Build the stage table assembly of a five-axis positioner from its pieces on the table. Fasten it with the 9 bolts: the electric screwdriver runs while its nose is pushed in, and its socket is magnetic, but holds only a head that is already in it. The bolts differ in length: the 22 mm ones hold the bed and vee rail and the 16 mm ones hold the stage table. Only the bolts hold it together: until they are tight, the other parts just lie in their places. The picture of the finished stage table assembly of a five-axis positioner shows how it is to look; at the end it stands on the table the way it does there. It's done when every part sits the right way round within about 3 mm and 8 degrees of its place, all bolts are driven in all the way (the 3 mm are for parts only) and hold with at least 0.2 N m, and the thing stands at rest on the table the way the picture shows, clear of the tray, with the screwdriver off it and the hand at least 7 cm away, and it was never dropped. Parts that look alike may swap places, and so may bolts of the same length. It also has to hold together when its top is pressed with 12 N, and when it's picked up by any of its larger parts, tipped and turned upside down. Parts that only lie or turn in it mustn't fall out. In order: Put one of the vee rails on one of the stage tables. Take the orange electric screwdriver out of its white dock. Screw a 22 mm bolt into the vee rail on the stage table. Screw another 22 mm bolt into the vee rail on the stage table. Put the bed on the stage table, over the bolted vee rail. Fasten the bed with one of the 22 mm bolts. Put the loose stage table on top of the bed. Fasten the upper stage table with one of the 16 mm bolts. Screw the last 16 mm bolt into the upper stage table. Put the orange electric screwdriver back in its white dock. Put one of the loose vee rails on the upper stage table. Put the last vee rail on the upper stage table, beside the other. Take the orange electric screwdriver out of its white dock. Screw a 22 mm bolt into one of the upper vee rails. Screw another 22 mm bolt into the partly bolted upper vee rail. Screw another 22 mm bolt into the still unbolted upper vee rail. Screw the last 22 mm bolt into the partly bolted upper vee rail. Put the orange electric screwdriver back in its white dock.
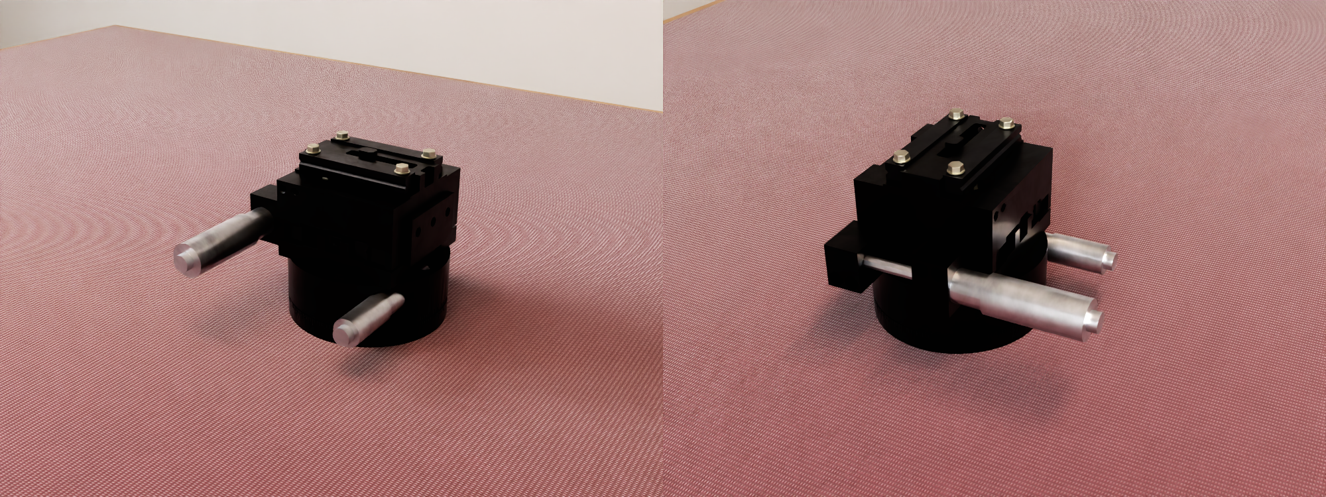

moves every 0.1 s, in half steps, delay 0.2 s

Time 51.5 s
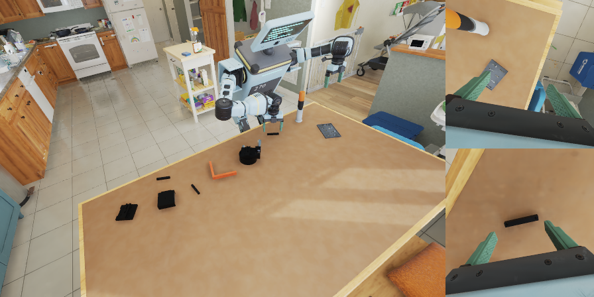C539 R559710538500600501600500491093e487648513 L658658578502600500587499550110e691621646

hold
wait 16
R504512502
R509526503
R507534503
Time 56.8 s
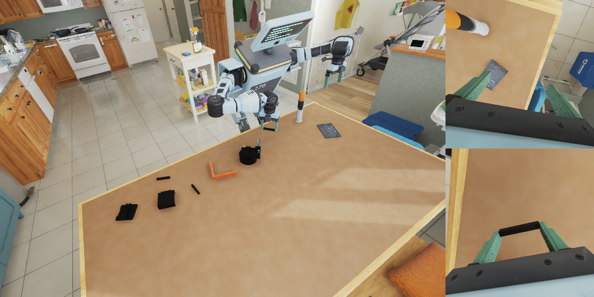C539 R550701528501600500588500452074e474643516 L658658578502600500587499550110e691621646

R426480429498560501500
R427482428498560501500
R428486425500560500500
R426496426500562500500
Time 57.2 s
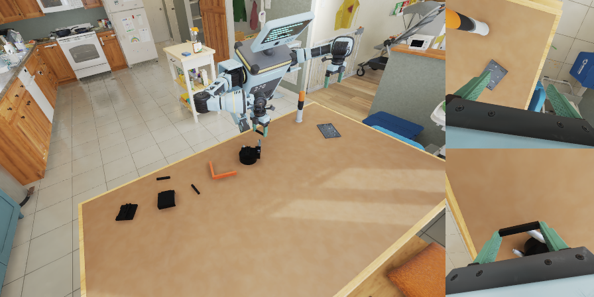C539 R533695512501600500557499418074e457639523 L658658578502600500587499550110e691622646

R427504428500562500500
R432512432498562501500e477494520
R449520447498554501500
R469528470500540500500
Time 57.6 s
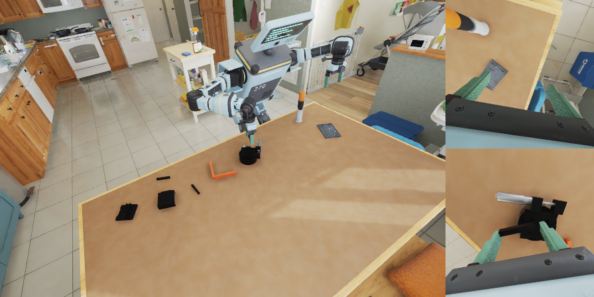C539 R517694495502600500512500401074e448639530 L658658578502600500587499550110e691621646

R485524488500524500500
R495508496
R500500500
hold
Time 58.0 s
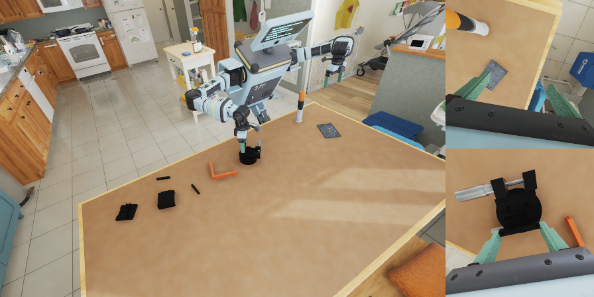C539 R509699488501600500480500402074e446639532 L658658578502600500587499550110e691621646

hold
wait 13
R499506498
R500520496501500502500
R501526494
